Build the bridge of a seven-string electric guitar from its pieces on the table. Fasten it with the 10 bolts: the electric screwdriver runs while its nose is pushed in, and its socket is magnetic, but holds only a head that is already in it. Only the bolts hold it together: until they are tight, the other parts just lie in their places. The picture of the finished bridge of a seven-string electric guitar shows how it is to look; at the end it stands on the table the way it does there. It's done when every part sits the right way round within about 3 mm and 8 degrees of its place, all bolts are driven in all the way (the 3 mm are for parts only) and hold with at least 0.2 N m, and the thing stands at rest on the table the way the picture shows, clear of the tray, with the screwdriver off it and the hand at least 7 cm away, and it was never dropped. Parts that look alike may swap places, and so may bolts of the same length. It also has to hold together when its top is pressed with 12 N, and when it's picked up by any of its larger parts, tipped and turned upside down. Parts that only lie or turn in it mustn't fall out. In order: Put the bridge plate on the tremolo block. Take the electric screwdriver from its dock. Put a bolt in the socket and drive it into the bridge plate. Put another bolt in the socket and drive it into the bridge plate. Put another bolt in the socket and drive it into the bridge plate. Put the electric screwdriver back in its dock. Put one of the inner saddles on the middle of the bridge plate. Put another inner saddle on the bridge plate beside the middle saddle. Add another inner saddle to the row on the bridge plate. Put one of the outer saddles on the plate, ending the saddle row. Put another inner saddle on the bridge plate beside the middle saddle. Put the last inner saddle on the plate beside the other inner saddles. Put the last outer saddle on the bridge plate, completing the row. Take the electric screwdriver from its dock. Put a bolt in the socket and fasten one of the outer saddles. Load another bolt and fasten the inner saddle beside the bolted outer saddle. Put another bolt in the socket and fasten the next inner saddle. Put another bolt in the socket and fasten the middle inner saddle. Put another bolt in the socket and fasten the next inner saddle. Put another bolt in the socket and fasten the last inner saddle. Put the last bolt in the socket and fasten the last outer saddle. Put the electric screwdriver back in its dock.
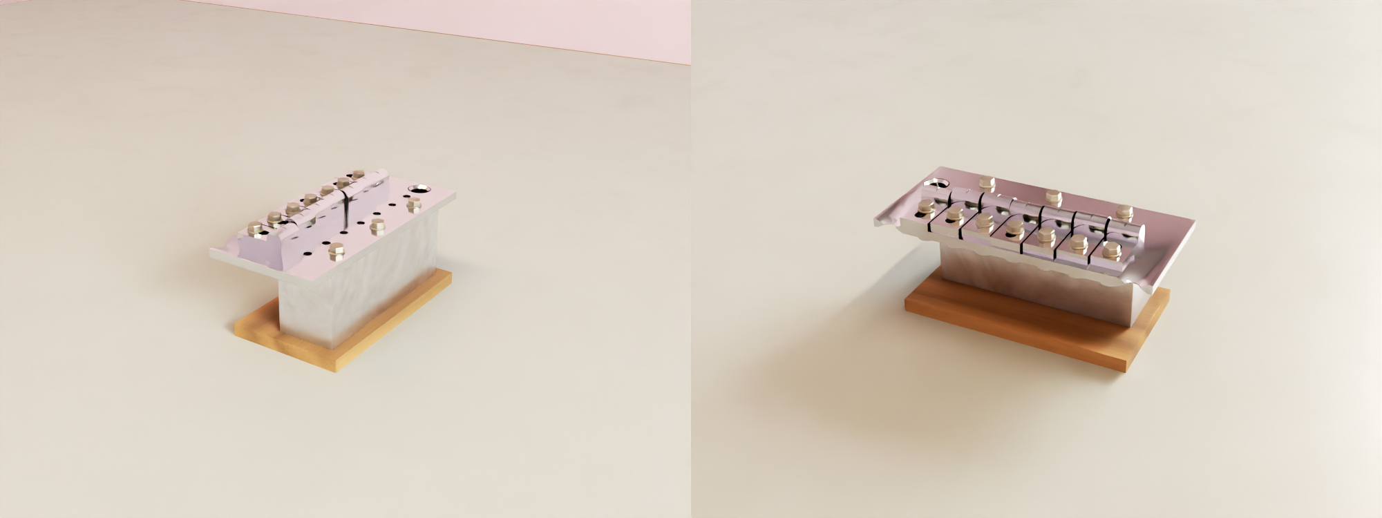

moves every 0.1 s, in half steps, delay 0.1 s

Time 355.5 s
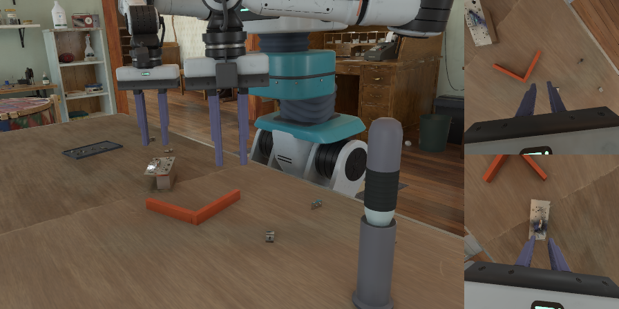C518 R456564464500600500400500506034e437482535 L499558401501600501600499499029e573499403

R500494592502516499500
R499500595502518499500
R497508596502518499500
R495516593502518499504
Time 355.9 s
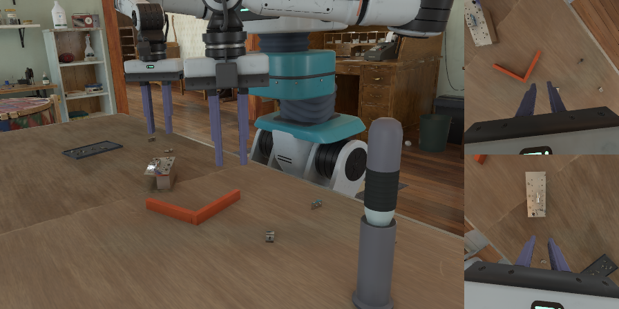C518 R456563483500600500402500519034e429478551 L499558402501600501600499499029e573499403

R496526587502518499500
R497536582502518499497e487508567
R499542570502516499500
R499546559500514500500
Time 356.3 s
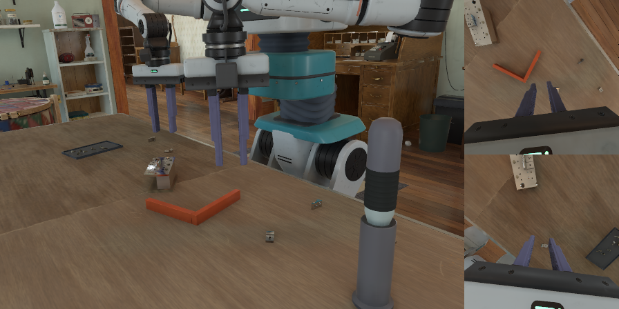C518 R455568502500600500405500532038e425479568 L499558402501600501600499499029e573499403

R500546546500512500500
R500538532502508499500
R501526519502506499500
R500518510
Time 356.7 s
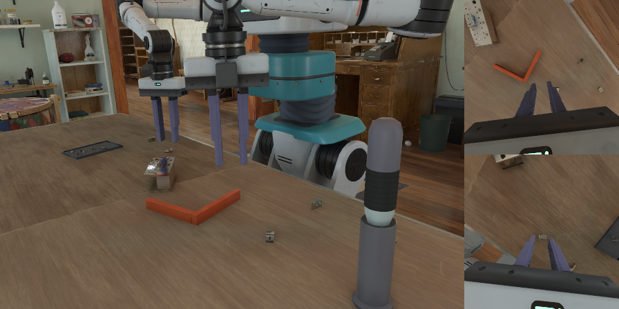C518 R455577513501600500409501540035e424483576 L499558402501600501600499499029e573499403

R501512504
hold
hold
hold
